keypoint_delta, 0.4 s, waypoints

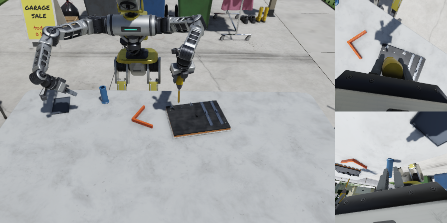R -512 840 1097, 52 76 38, -77 24 59, 14. L 61 734 1076, -12 93 35, 95 0 31, 37. Base. Camera 978, 0 66 75, 100 0 0

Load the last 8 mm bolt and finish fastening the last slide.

R487495503478521491488504504 L595509502429500487483500445
